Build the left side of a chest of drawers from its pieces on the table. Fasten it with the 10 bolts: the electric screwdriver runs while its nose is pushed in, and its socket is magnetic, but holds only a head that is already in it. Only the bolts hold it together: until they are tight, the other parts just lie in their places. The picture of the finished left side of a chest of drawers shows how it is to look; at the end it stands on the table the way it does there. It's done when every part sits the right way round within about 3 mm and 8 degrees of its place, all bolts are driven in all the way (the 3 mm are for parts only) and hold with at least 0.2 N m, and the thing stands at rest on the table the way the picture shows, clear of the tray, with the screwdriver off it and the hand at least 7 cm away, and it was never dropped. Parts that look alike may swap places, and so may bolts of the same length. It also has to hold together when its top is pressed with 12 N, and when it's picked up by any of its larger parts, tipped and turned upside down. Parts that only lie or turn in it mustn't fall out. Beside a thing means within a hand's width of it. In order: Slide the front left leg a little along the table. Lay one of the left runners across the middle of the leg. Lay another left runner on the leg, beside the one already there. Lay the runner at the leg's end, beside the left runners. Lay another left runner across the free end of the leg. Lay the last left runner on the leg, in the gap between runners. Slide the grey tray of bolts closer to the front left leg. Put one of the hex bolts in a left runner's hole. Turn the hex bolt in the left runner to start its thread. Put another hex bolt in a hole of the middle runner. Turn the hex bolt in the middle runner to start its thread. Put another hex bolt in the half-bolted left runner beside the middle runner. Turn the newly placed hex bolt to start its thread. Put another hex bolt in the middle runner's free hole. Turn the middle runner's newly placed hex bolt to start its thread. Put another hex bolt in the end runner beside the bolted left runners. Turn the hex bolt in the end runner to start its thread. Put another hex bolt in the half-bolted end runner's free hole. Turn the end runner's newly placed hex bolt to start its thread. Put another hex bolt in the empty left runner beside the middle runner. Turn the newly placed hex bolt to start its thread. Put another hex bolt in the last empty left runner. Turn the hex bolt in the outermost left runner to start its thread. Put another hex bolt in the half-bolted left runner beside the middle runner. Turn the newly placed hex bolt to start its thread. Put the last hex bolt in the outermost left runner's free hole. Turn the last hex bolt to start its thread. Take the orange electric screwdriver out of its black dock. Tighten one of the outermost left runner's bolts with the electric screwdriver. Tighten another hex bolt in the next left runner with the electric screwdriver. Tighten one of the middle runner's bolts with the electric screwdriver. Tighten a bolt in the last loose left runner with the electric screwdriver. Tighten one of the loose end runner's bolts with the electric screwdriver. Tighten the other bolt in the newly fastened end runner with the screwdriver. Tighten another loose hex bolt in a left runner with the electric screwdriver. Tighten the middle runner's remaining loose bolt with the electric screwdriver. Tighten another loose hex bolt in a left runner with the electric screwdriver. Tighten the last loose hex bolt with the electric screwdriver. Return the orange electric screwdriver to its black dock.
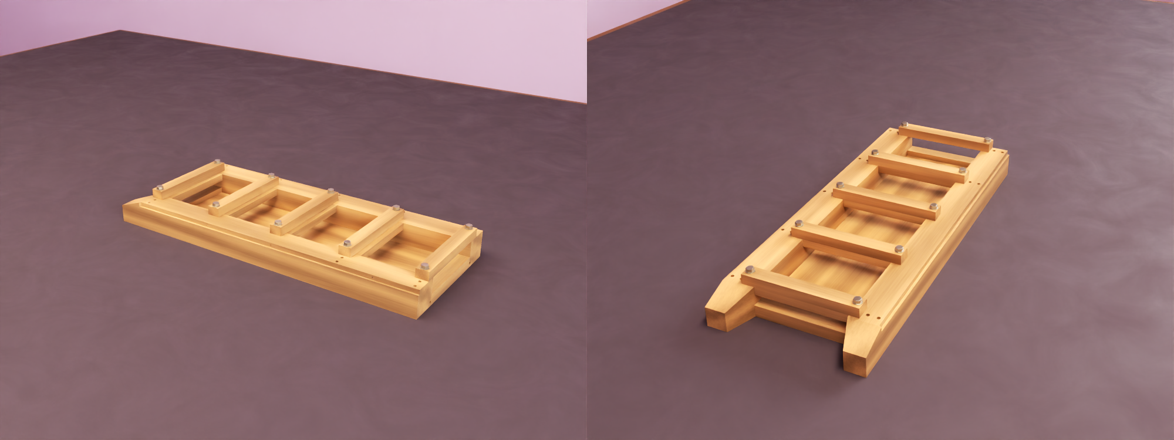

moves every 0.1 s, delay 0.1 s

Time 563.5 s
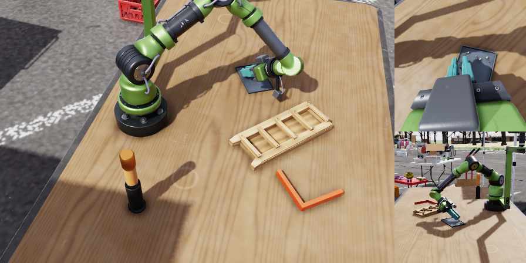C548 R549714520448559561576500565013e521631503

R500506499
R500505500
R500503500
hold
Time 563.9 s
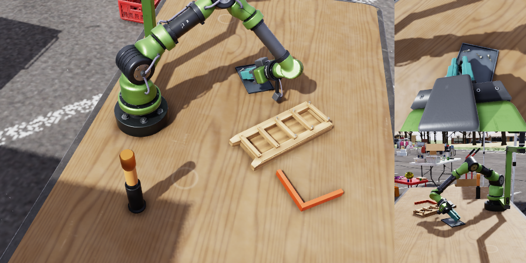C548 R549716520448559561576500565013e522632503

R500500500500500500496
hold
R500500500500500500496
R500500500500500500497
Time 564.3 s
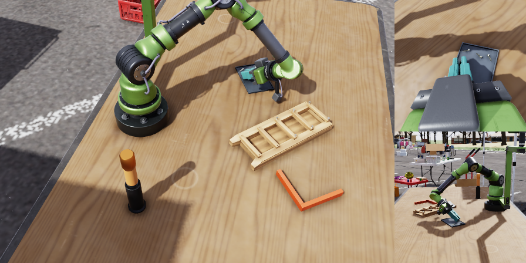C548 R549716520448559561576500565008e522632503

hold
hold
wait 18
R500498500
R500494499500500498500
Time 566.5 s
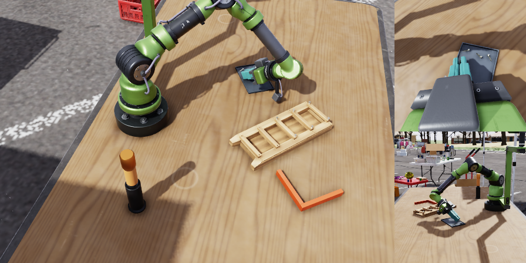C548 R549716520448559561576500565006e522632503

R500488496500499494500
R500483490500498490500
R500480482499496485500
R500480474499494480500
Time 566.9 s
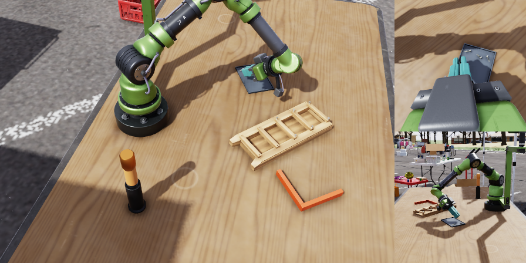C548 R549709515456567559573489567006e517623502

R501485468498493476500
R502490464497492475500
R502494461496490475500
R503498460495490475500
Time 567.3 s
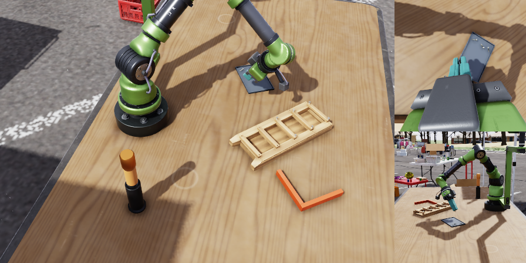C548 R549704500477582552556468576006e507611498

R503500460494490475500e482477482
R503500461493489476500e481476476
R503500461491489477500
R503500461489489477500
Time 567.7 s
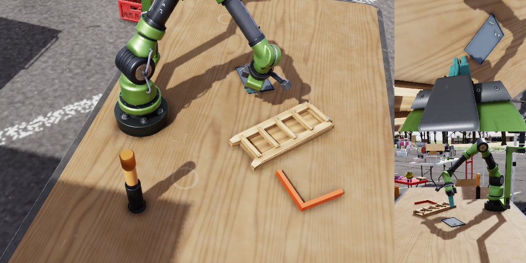C548 R550704482502591541530461587006e499601490

R503500461488488478500
R503500460487488479500
R503500459486488479500
R502500460486489480500
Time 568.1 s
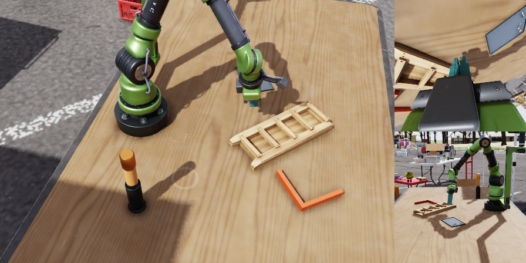C548 R551704465526593525501474596006e491596482

R502502464486490483500
R501504469487491486500
R500506478490493489500
R500507486494496493500
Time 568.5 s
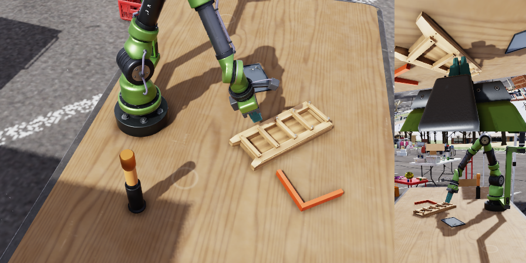C548 R552706452544589513485493599006e489594475

R501506493497498497500
R501504497
hold
hold
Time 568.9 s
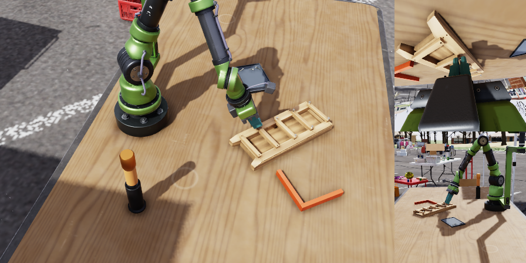C548 R552708450546588512483496598006e492595475

hold
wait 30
R500501500
R500502501
R500503501
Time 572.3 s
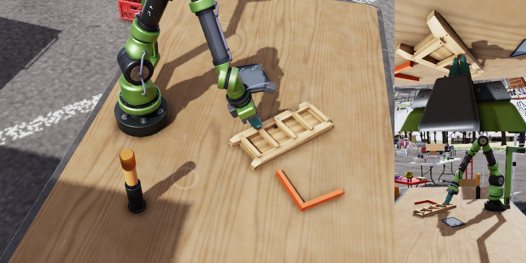C548 R552708450546588512483496598006e492595475

R500503500
R500503500
R500504500
R500503500
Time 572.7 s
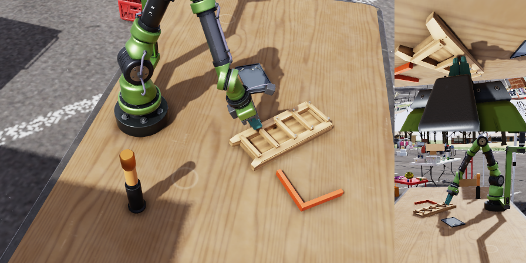C548 R552709450546588512483496598006e493595475

R500502500
hold
hold
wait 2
Re496497492
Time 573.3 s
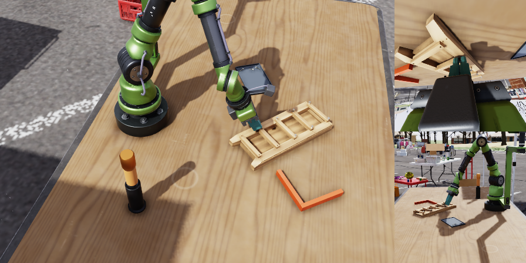C548 R552710450546588512483496598006e494596475

hold
hold
hold
hold
hold
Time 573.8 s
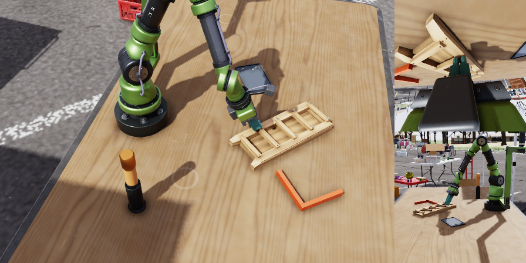C548 R552710450546588511483496598006e493595473

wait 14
R501502500
R501503501
R501503501
R500502500
R500502500
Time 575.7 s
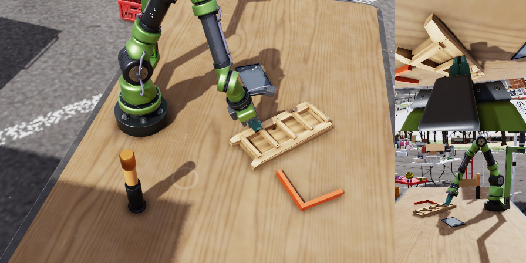C548 R552711450546588512483496598006e495596474

R500502500
hold
hold
hold
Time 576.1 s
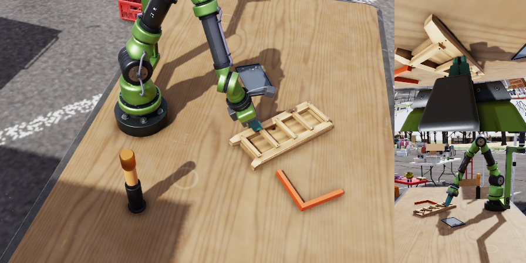C548 R552712450546588512483496598006e495596474

hold
Re499499495
hold
hold
hold
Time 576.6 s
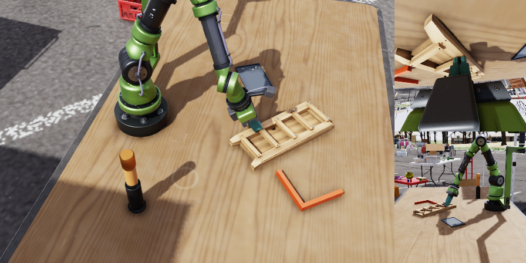C548 R552712450547588512483496598006e495596472

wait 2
R499500500
R499499500
R499499499
R499500499
R499501499
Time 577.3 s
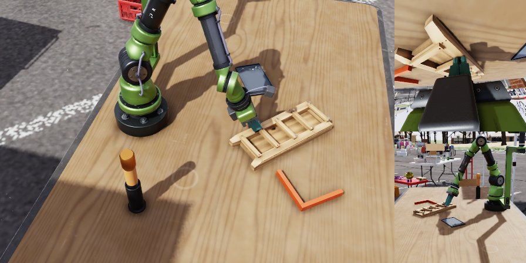C548 R552711450546588512483496598006e494595472

R500502500
R500502500
hold
hold
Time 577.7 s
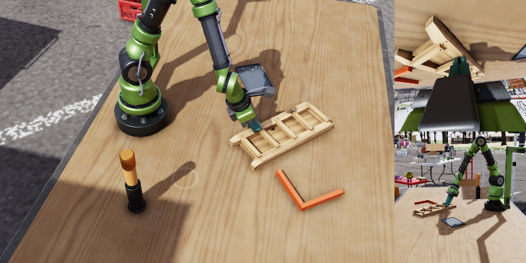C548 R552712450546588512483496598006e495596472

hold
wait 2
Re498499495
hold
hold
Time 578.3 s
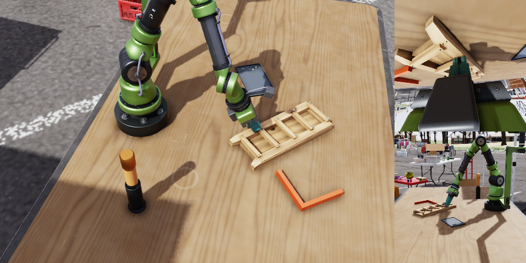C548 R552712450546588512483496598006e494595471

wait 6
R500501500499500500516
hold
hold
R500501500
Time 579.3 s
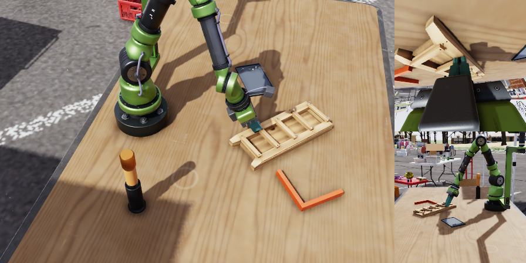C548 R552712450547588511483497598017e494595471

hold
R500498500
R501495500
R501492500500499500500
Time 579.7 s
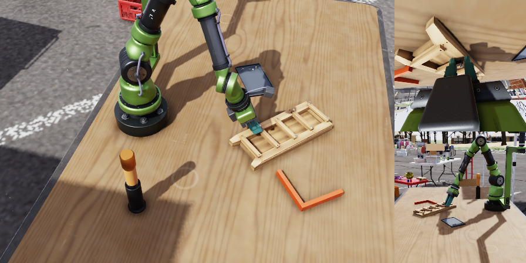C548 R552712450546588511483497599022e493595471

R500490501499497500500
R500490501494488500500
R501492500489477499500
R501495500483466499500
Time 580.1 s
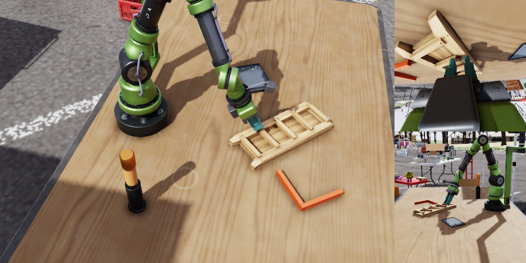C548 R552707450545589511470503595022e489593470

R501498501479458499500
R501499500478454499500
R500500500478452499500
R500500500479451499500
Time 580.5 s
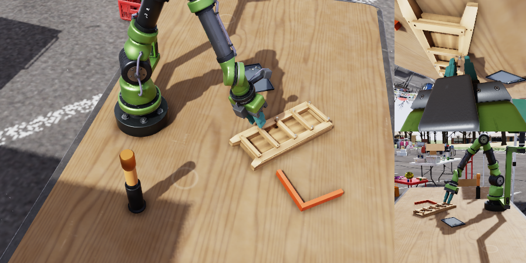C548 R552707450539592510420528554022e489593470

R501500500480451499500
R501500500481451499500
R501500500481451499500
R501500500482450500500
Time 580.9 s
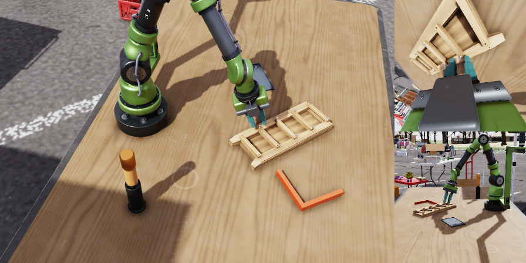C548 R552707450533594509409534476022e489593468

R501500500483450501500
R501500501484449501500
R501500500485449501500
R500501500486449501500
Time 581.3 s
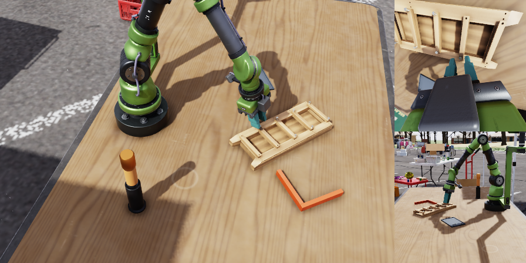C548 R553706450525597507454518413022e490594467

R500500501488449501500
R501500500488449501500
R501500500489448502500e505502499
R501501500490448502500
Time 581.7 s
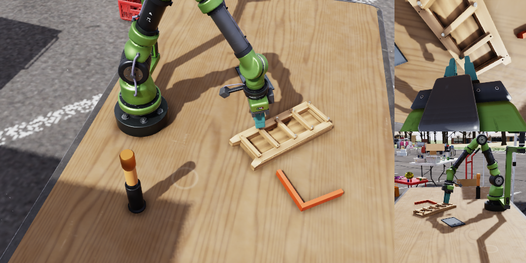C548 R553707450518598506529500404022e492594465

R502500500491448502500
R501500500491448502500
R500500501492447502500
R501500501494447503500
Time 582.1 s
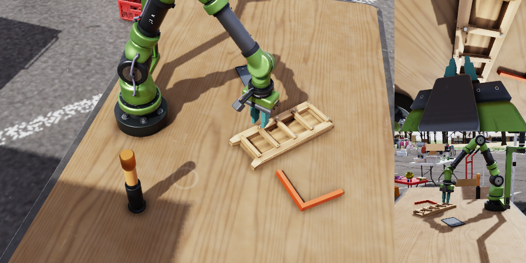C548 R554707450511599504589492454022e494595463

R501500500495447503500
R500500499495448503500
R500500500496449503500
R501501500497457503500
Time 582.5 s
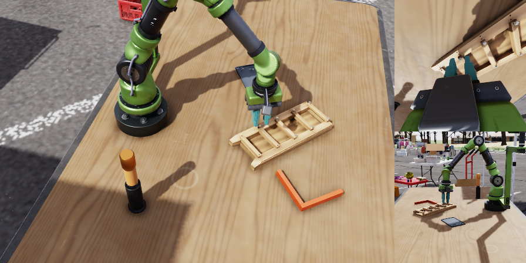C548 R554707450504600502597495523022e495596460

R501501500498468502500
R500501500499481502500
R500501500499492501500
R500501500500498500500
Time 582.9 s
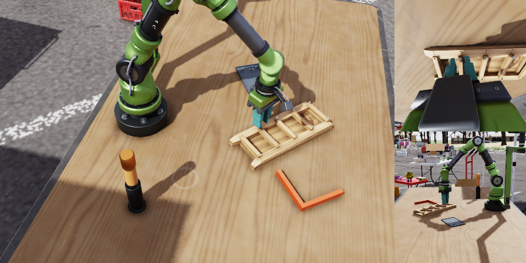C548 R554707450500600500574500568022e497597458

hold
hold
hold
hold
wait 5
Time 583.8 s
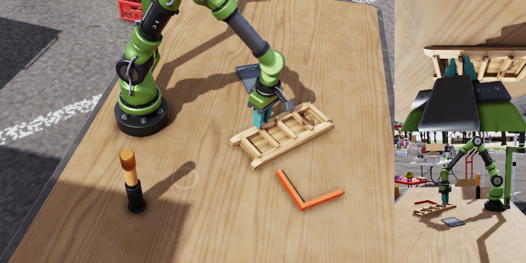C548 R554707450500600500573500568022e497597458

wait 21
R500501500
R501503500
R501506500
R501507499
R500506499
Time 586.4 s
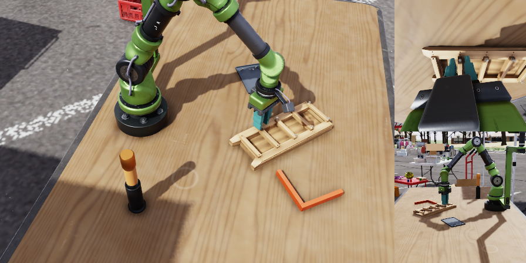C548 R554709450500600500573500568022e498598457

R500504500
R500503500
R500502500
hold
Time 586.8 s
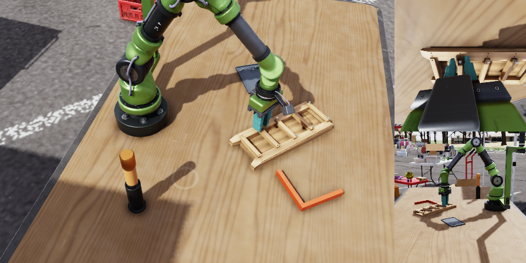C548 R554711450500600500573500568022e499599457

hold
R500500500500500500494
hold
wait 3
R500500500500500500494
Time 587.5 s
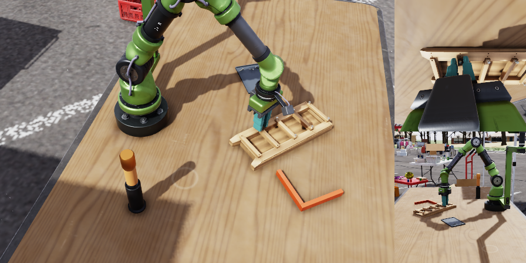C548 R554711450500600500573500568016e499599457

hold
R500500500500500500497
hold
R500500500500500500497
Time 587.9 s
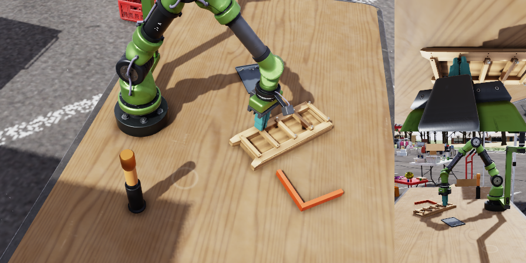C548 R554711450500600500573500568006e499599457

hold
hold
R500500500500500500504
R500501500
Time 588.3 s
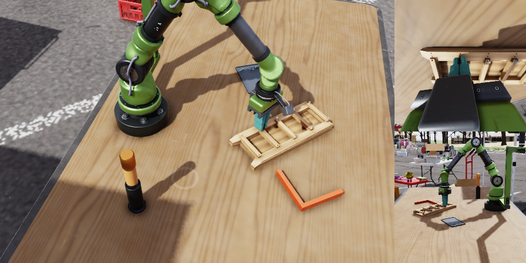C548 R554711450500600500573500568006e499599457

hold
R499502500
R499502500500510500500
R499502501500531500500e503500510
R499502501500547500500
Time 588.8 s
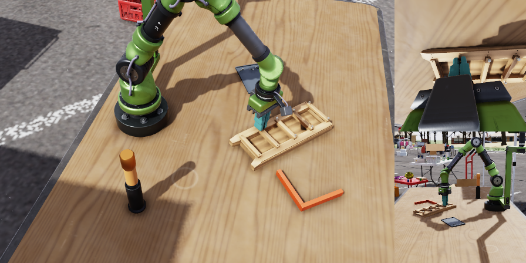C548 R554711450500600500586500552006e499599459

R499502501500553501500
R499502501501554501500
R499502501501554500500
R500502501500554500500
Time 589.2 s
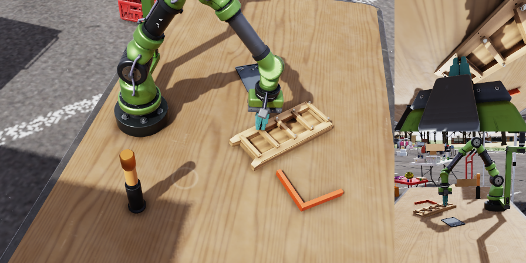C548 R554711450500600500597500475006e500599463

R500502501500553501500
R500501501501553500500
R500501501501554500500e503502515
R500501501500554500500
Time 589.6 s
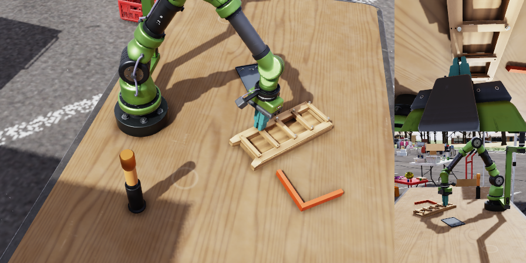C548 R554711450500600501549500413006e501599469

R501501501500553500500
R501501500500553500500
R501501500500553500500
R501501500500553499500
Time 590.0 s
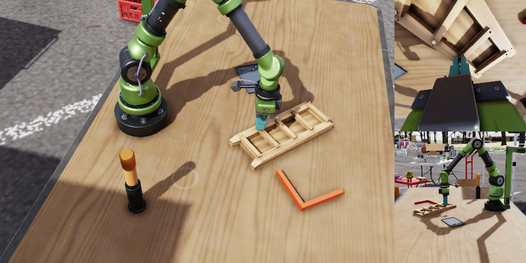C548 R554711450499600500471500404006e503600474

R501501500500553499500
R501501500500554500500
R501501500500554500500e505507519
R501501499500553499500
